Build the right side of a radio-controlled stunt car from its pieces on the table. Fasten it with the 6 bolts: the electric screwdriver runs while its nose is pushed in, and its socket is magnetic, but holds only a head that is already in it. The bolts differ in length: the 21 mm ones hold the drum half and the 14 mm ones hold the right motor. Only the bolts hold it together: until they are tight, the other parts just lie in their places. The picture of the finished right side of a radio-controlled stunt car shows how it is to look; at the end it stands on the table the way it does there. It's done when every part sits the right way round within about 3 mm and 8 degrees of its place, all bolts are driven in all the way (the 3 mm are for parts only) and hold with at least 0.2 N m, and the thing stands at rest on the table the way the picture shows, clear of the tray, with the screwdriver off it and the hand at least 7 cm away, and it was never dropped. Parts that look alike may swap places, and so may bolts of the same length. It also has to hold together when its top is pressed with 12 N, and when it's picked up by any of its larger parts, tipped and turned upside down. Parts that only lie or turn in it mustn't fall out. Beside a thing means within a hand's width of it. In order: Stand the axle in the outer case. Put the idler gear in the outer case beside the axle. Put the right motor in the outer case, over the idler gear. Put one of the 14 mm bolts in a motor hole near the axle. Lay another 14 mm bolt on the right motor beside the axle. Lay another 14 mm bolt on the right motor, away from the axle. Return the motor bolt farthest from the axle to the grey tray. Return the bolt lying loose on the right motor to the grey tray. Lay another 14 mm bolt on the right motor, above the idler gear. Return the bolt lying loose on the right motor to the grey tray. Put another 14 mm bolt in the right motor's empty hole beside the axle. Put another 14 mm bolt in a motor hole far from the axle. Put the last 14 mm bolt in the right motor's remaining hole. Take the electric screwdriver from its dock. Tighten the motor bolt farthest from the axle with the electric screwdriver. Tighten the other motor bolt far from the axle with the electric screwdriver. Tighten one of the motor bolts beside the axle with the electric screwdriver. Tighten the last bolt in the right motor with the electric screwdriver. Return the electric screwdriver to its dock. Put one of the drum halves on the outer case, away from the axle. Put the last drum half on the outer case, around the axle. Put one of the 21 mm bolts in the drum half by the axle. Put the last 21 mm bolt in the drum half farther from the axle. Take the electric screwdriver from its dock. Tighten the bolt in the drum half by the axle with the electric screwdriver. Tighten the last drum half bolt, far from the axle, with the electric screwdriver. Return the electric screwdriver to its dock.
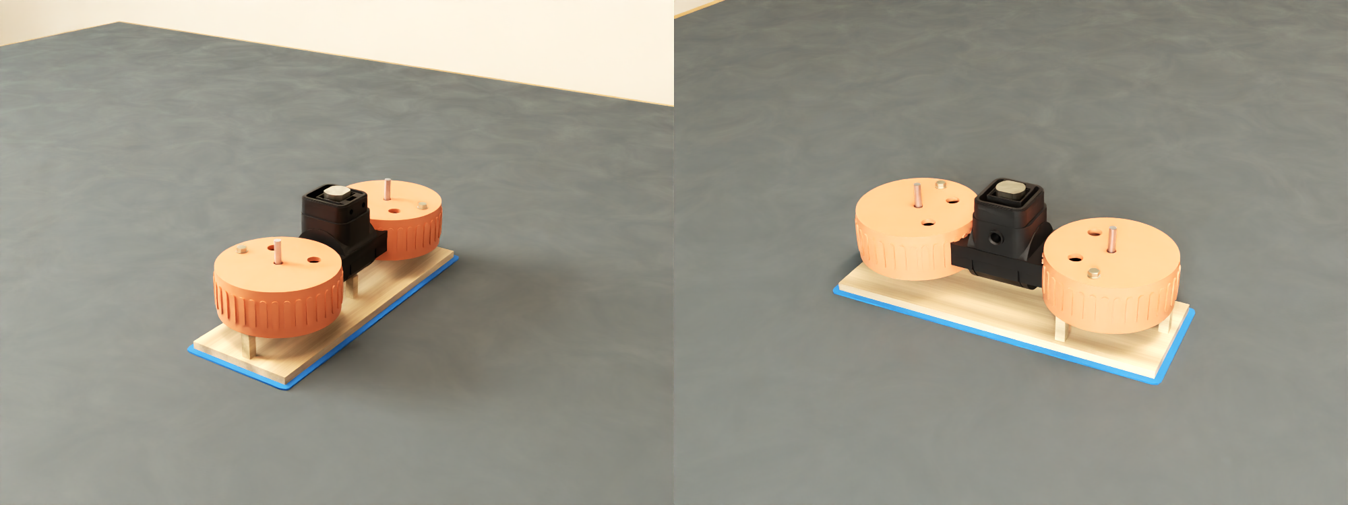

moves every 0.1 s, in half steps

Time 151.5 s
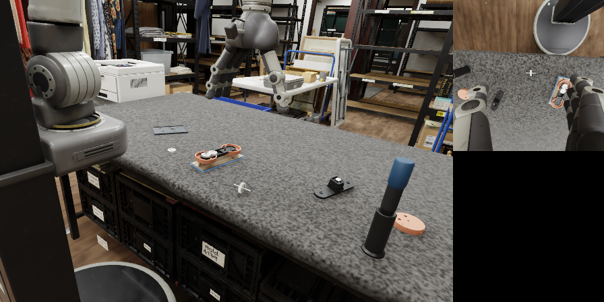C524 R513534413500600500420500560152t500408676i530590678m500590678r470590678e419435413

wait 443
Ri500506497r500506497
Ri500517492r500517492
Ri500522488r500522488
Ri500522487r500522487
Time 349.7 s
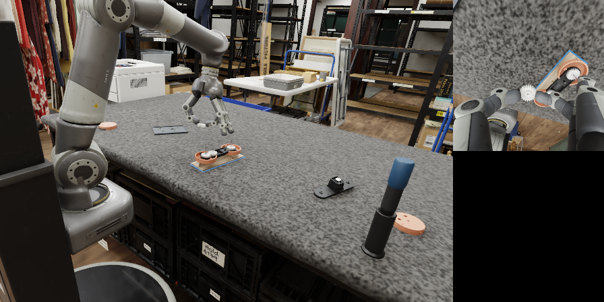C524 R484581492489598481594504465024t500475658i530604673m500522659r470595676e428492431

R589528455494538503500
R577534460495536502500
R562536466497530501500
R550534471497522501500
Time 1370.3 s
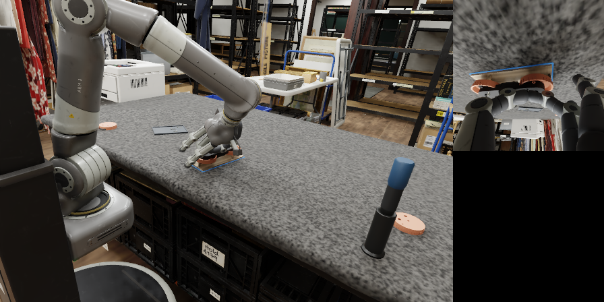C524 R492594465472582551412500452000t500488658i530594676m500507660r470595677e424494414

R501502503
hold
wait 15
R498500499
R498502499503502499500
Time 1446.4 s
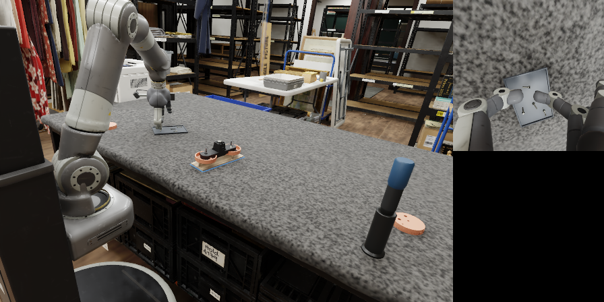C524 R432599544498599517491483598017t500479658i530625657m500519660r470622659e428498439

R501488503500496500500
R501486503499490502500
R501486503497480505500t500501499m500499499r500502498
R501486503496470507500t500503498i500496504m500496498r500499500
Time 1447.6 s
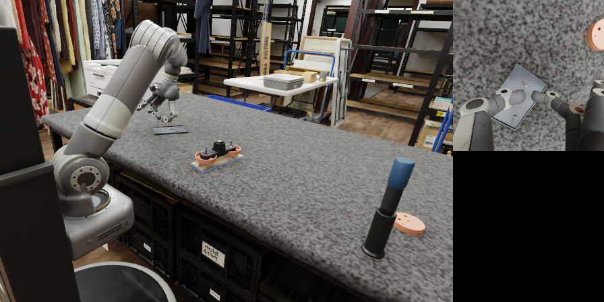C524 R432595546478597488417488555009t500483657i530623659m500515660r470615665e448513457

R499504511483440502500t500501500r500510492
R497504510484440500500t500503499i500499500m500496498r500507494
R496506507485444499500t500505498i500495504m500494497r500501499
R496510507486452497500t500505498i500492507m500493496r500495504
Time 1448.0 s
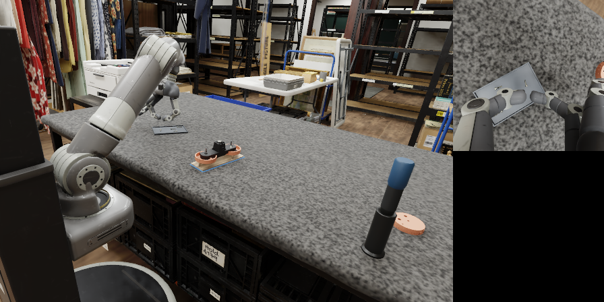C524 R432596548486594468401490514003t500485657i530619662m500512658r470619662e446522471

R497512505489462496500t500500501i500498502m500502502r500498502
R496514503493472496500t500498502i500509492m500504503r500510491
R497512501495482497500r500510491
R500510500496490498500
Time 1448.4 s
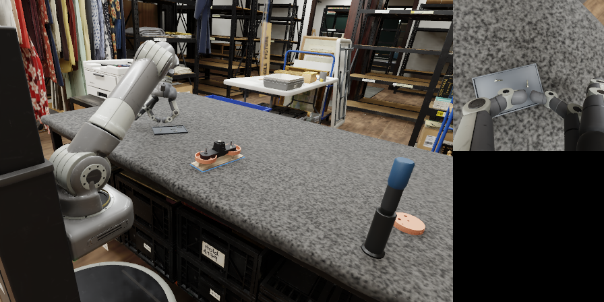C524 R431598549496592460401492492004t500485658i530620662m500513660r470622659e442526478

R502508501
hold
Ri500505496
hold
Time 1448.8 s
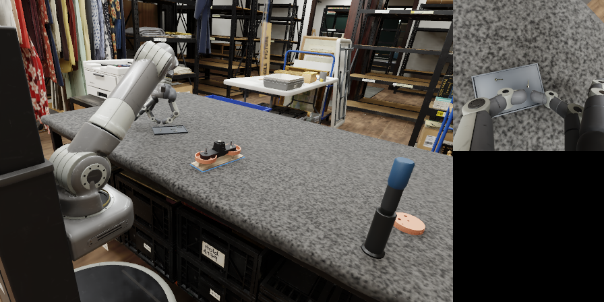C524 R431599549497591460401492490005t500485658i530622660m500513660r470624657e442526478

R500500500i500503497
hold
hold
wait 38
R499500497
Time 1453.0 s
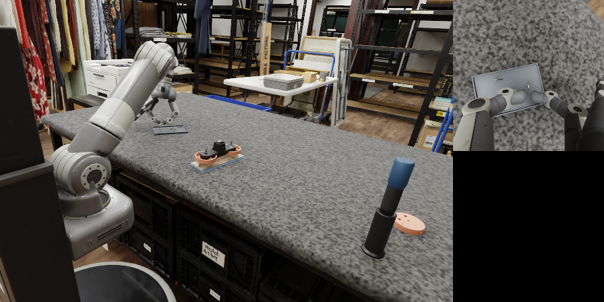C524 R431599549497591460401492491005t500485658i530625657m500513660r470624657e442526478

R500504496
R499508493
R501514487
R501518482500498500500
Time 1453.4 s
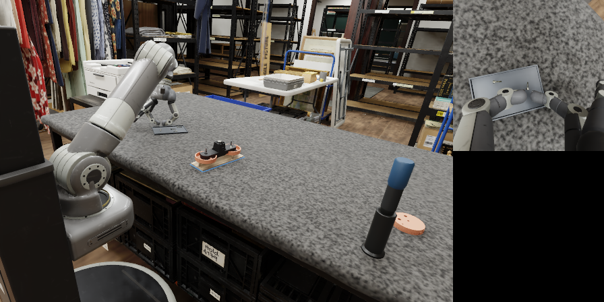C524 R431601547497591460401493490005t500485658i530625657m500513660r470624657e443525477

R500522484
R498520487e515502494
R500516491
R501510494
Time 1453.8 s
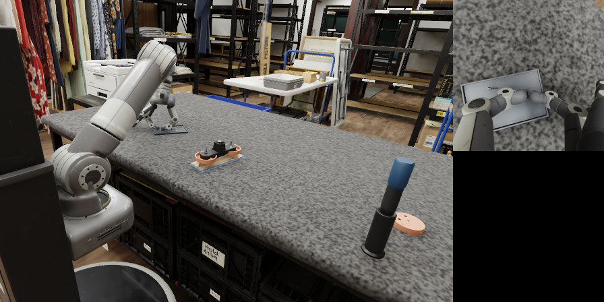C524 R431606544497592460401493490005t500485657i530625657m500513660r470624657e446525475

R499506497
hold
R500506500
hold
Rt500498502
hold
hold
Rt500498503
hold
Rt500497503
hold
Rt500497503
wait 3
Rt500497504
Rt500496504
hold
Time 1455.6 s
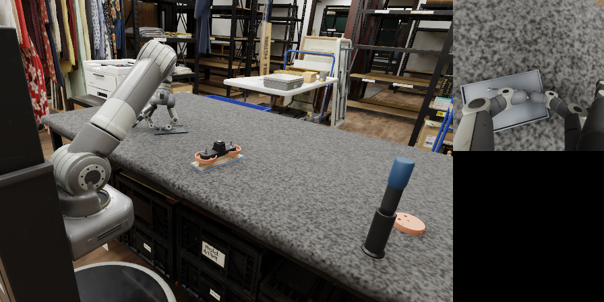C524 R431606544498592460401493490005t500485658i530625657m500513660r470624657e446525475

hold
hold
hold
hold
hold
hold
hold
Rt500496503
hold
hold
hold
Rt500495503
hold
hold
hold
hold
hold
Rt500496504
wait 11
R503506499
R503504499
R502498501t500496503
R503494504
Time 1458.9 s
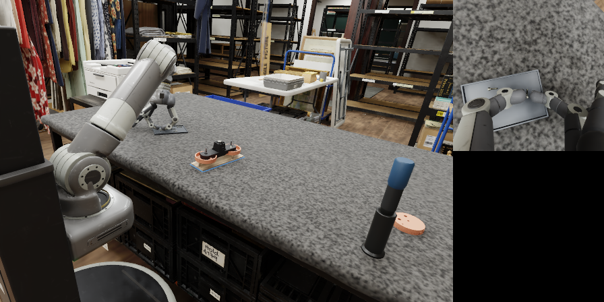C524 R431605544497592460401493490007t500483660i530625657m500513660r470624657e445525475

R502488508
R499482513t500501500
R498480517t500503498
R498482517t500503497
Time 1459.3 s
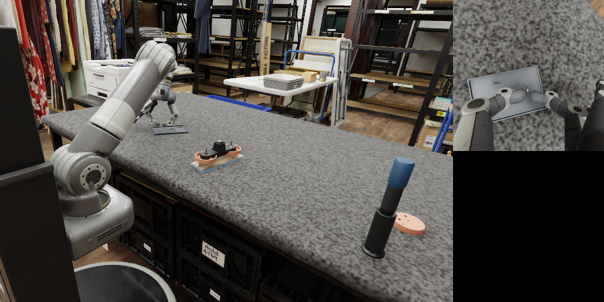C524 R431601547497592460401492490007t500483660i530625657m500513660r470624657e444526477

R499486513
R501492507
hold
hold
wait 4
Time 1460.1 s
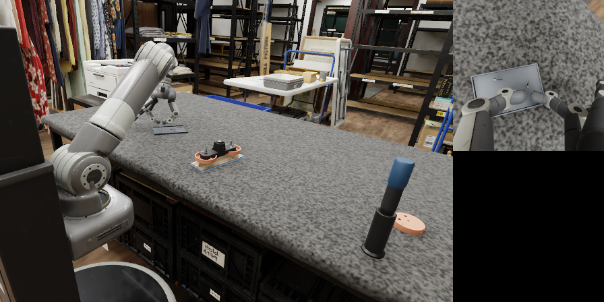C524 R431600549497591460401492490006t500484658i530625657m500513660r470624657e442526478

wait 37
R500502496
R500506491
R501512487
R501516485
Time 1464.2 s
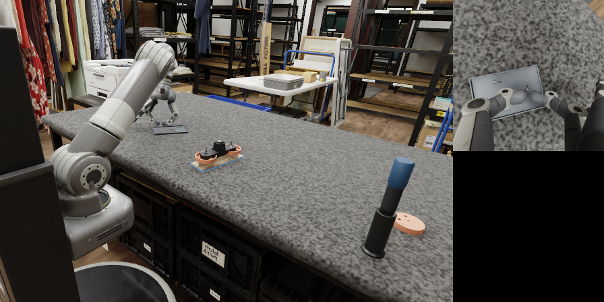C524 R431601547497591460401493490006t500484658i530625657m500513660r470624657e443526477

R501518485
R501516487500498500500
R501512489
R503508495
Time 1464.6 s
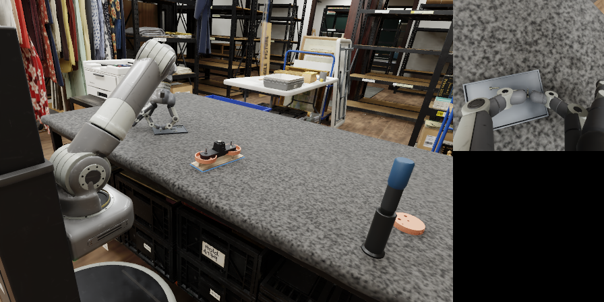C524 R431605544498591460401493489006t500484658i530625657m500513660r470624657e445525475

R501506498
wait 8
Rt500501500
hold
hold
hold
hold
hold
hold
Rt500500501
hold
hold
Rt500499500
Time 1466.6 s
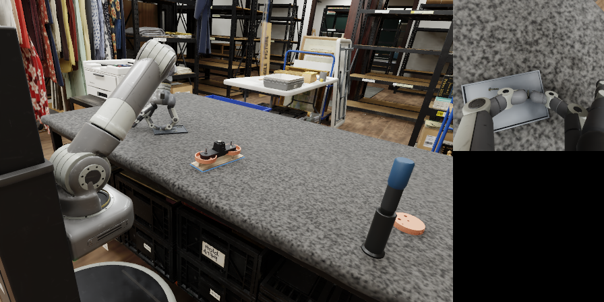C524 R431605544498591460401493489005t500484658i530625657m500513660r470624657e445525475

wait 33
Rt500499500
hold
hold
hold
hold
hold
hold
hold
hold
Rt500500501
hold
hold
R501500498500498500500
hold
hold
hold
hold
hold
hold
Rt500501500
hold
hold
hold
hold
Rt500499500
hold
Rt500499499
hold
hold
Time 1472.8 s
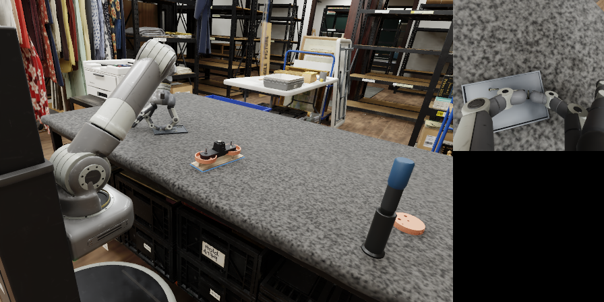C524 R431605544498591460401493488005t500484658i530625657m500513660r470624657e445525475

hold
Rt500500501
hold
hold
hold
hold
hold
hold
hold
hold
hold
hold
Rt500501500
hold
hold
hold
Rt500499500
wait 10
R498500499
hold
hold
hold
hold
hold
hold
hold
Rt500501500
hold
hold
hold
hold
Rt500499500
hold
hold
hold
hold
hold
hold
R500500500500502500500
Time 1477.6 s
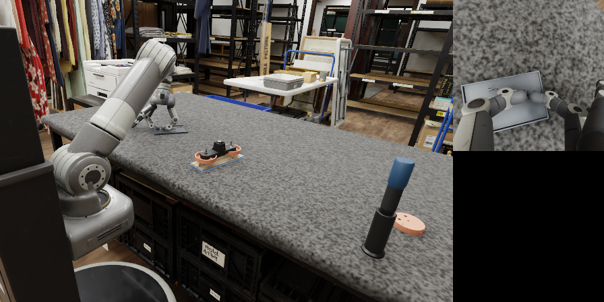C524 R431605544498591460401493488005t500484658i530625657m500513660r470624657e445524475

hold
R502500501
hold
hold
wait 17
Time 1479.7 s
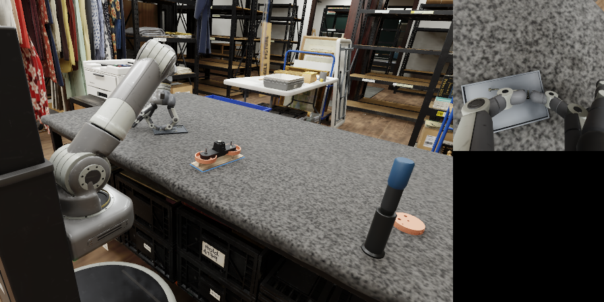C524 R431605544498591460401493489005t500484658i530625657m500513660r470624657e445525475

R500500500500502500500
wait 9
Rt500501500
hold
hold
hold
Rt500499500
hold
hold
hold
hold
hold
hold
hold
R500500500500498500500
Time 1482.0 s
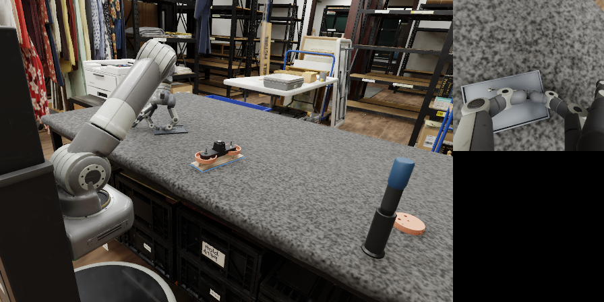C524 R431605544498591460401493490005t500484658i530625657m500513660r470624657e445525475

hold
hold
hold
hold
hold
hold
Rt500501500
hold
hold
hold
hold
Rt500499500
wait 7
R500498500
hold
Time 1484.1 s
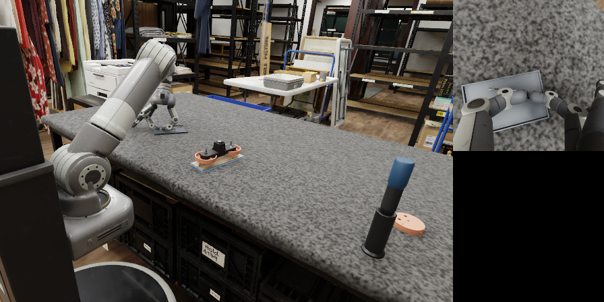C524 R431605544498591460401493489005t500484658i530625657m500513660r470624657e445525475

hold
hold
hold
hold
hold
hold
hold
hold
hold
hold
hold
hold
hold
hold
hold
hold
hold
hold
hold
hold
R500500500500498500500
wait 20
R501500498
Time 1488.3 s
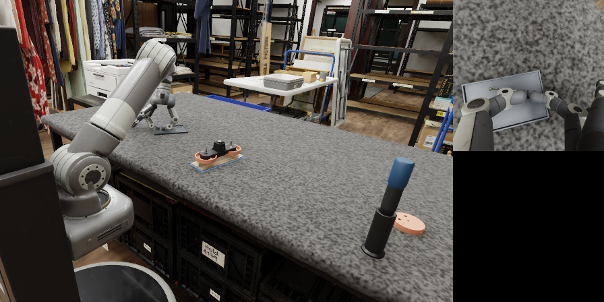C524 R431605544498591460401493488005t500484658i530625657m500513660r470624657e445525475

hold
hold
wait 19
R500500500500502500500
hold
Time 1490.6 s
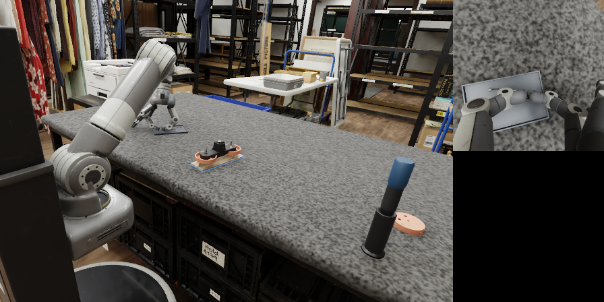C524 R431605544498591460401493489005t500484658i530625657m500513660r470624657e445525475

hold
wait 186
Rt500505500m500495500
hold
Rm500495500
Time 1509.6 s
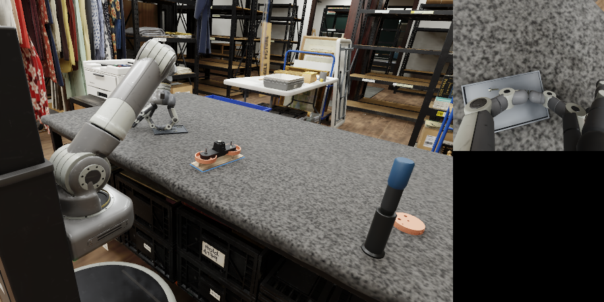C524 R431605544498591460401493489000t500488658i530625657m500509660r470624657e445525475

Rt500504500m500497500
Rt500501499i500499501m500497498r500499501
Rt500503498i500493506m500494496r500496504
Rt500503498m500492496r500493506
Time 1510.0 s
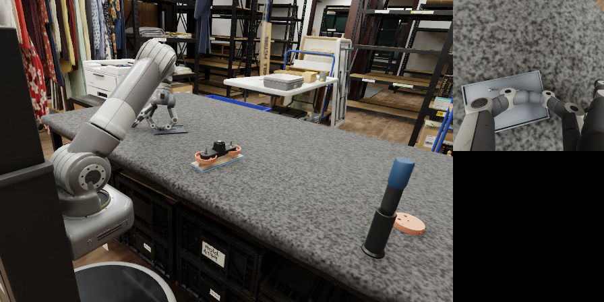C524 R431605544498591460401493489000t500489658i530621660m500508660r470622659e445525475

Ri500492506r500492506
Ri500492506r500492506
Rt500504498i500492506r500492506
R499498502t500507496i500492505m500488493r500492505
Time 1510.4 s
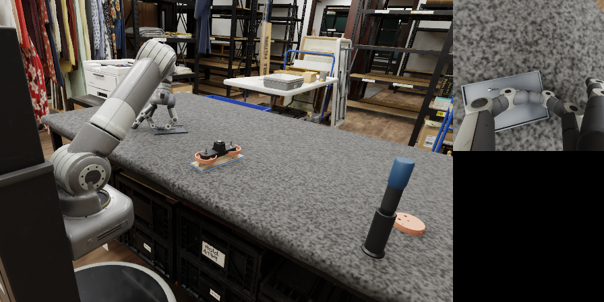C524 R431605544498591460401492489000t500489658i530612667m500508660r470615665e445525475

R500496504t500509494i500492505m500485490r500492505
R501490507i500492505r500492505
R500486512i500492505r500492505
R499482515i500492505r500492505
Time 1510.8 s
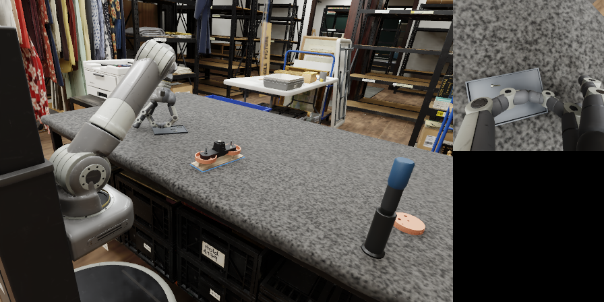C524 R431603546498592460401493489000t500489658i530602673m500508660r470606670e444525476

R498480517i500494503r500492505
R499482513r500491504
R501488510r500493504
R502494505i500498501r500495502
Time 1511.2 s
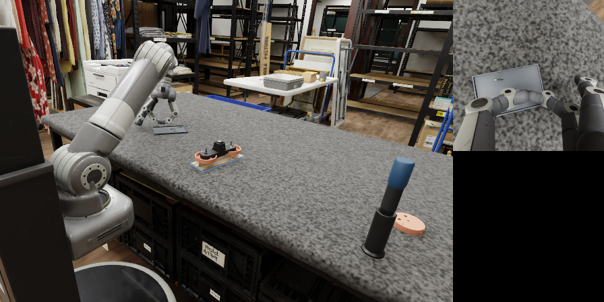C524 R431599549498591460401493489000t500489658i530597676m500508660r470596676e442526478

Ri500498501
hold
R500500500
Ri500499500
hold
hold
hold
hold
hold
hold
hold
hold
hold
hold
hold
hold
hold
Rm500484490
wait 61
Rm500484489
hold
hold
hold
hold
hold
hold
hold
hold
hold
hold
hold
hold
hold
hold
hold
hold
hold
hold
hold
hold
hold
R501498498500502500500
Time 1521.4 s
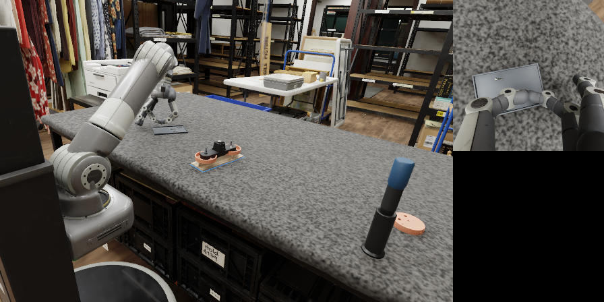C524 R431599549498591460401493489000t500489658i530594676m500507660r470594676e441526478

R503494499
R508492498503504499500
R513490493507510499500
R521490486509516500500
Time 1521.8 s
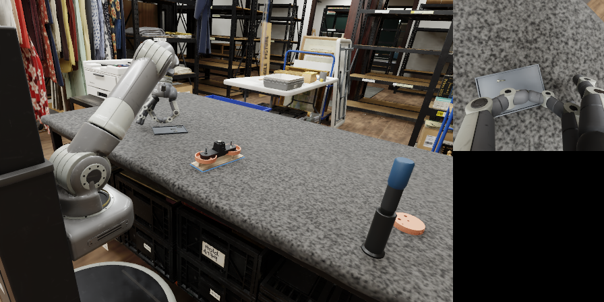C524 R433598548497592462400493493000t500489658i530594676m500507660r470594676e443524476

R529488484512520500500t500509495e529476455
R536488481515524497500
R542490477518528496500
R543492476520530497500
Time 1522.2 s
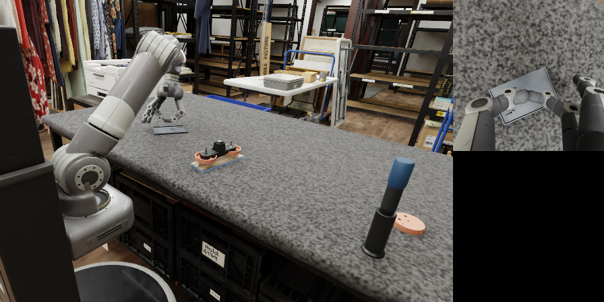C524 R440596544493596473401495511000t500489658i530594676m500507660r470594676e448518464

R546492475519530494500
R547492473517530493500
R544492474517532493500
R544492469516534493500
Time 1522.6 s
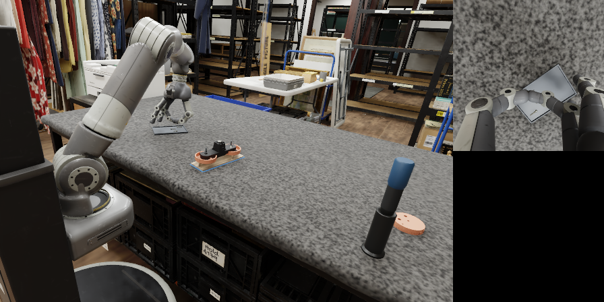C524 R451594539493599489406497534000t500489658i530594676m500507660r470594676e449509449

R540490465514534492500e481468435
R540490460514536492500
R542492457511538492500
R539492453508540493500
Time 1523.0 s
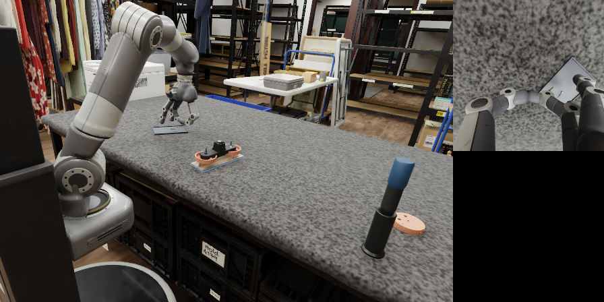C524 R460592531498600500419498558000t500489658i530595676m500507660r470594676e442502436

R540494449506542494500
R537492445504544493500t500510494
R536492447504544493500
R536492447505542491500
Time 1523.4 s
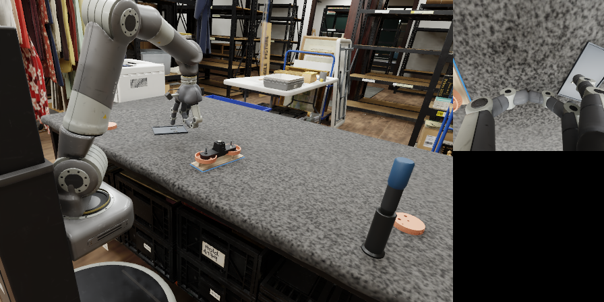C524 R468591519504600504443499582000t500489658i530594676m500507660r470594676e430497427

R535490449503542490500
R534490450502544492500
R535492449502542492500
R535490449501540489500
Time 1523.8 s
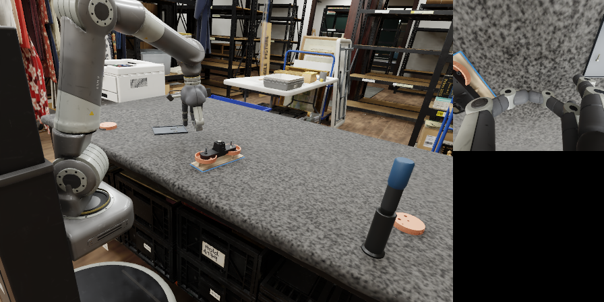C524 R477589507512599505473499596000t500489658i530594676m500507660r470594676e418494423

R528490454500538488500
R524492456500536488500
R520492459499532486500
R514492462498528483500
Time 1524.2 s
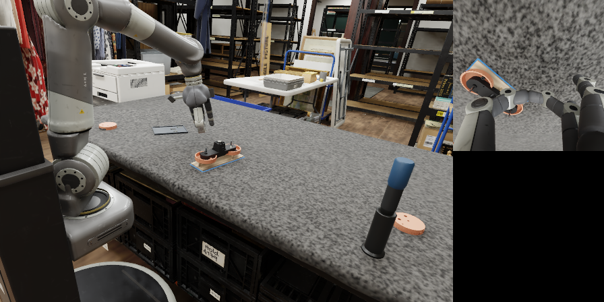C524 R482587497522598500500500600000t500489658i530594676m500507660r470594676e409493422

R507494467499522481500
R504496468497520480500
R503496470497520480500
R504498472496518482500e460502503
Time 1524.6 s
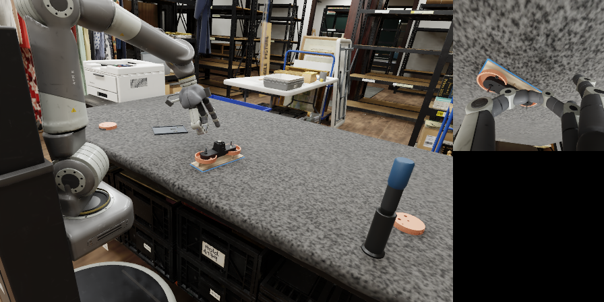C524 R484586490535593494517499598000t500489658i530594676m500507660r470594676e399494421

R502498471494518481500
R503498470493518480500
R502498471493518480500
R502498471493520483500e494502499
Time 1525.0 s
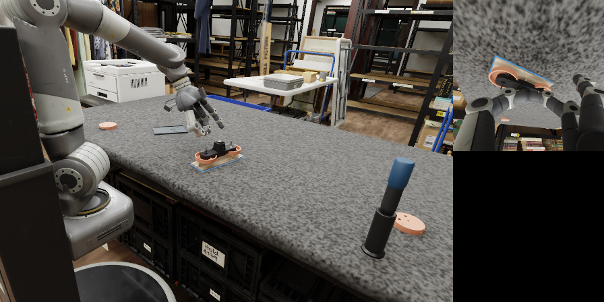C524 R485585483547587485531500595000t500489658i530594676m500507660r470594676e392494422

R504498472493520483500
R504496472492518482500
R501498473491518484500e508498502
R503504474492516486500e526496498
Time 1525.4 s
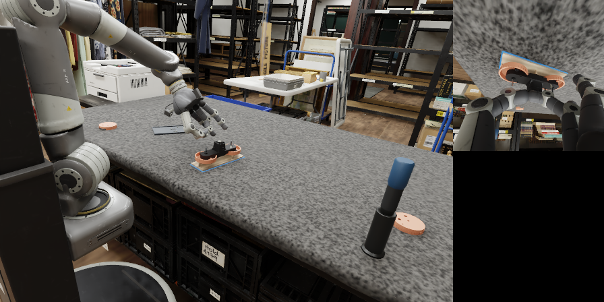C524 R486584477555579473545500590000t500489658i530595676m500507660r470594676e392494422

R503512479491512488500
R501518485492510489500
R502524488495508493500
R500528491497504496500
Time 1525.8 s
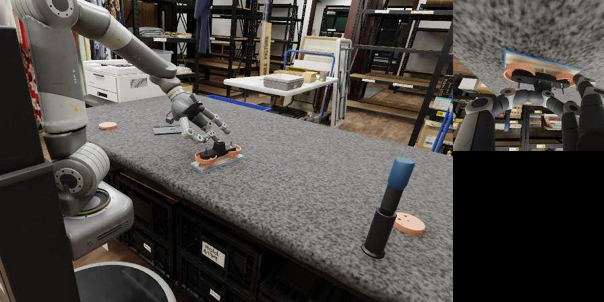C524 R486588473558573464552500586000t500489658i530595676m500507660r470594676e399494422

R498528495
R498522499
R500514500500500500500
R500508500
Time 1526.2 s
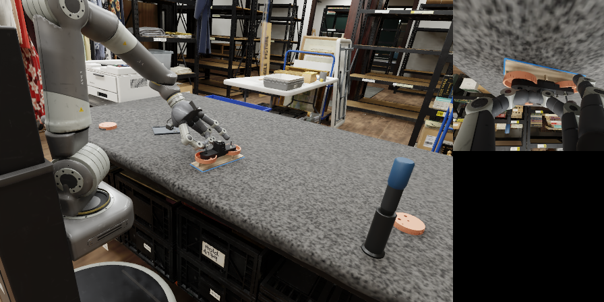C524 R486593472559572464552500585000t500489658i530595676m500507660r470594676e404493423

hold
hold
hold
hold
hold
hold
hold
hold
hold
hold
hold
hold
hold
hold
hold
hold
hold
Rm500484490
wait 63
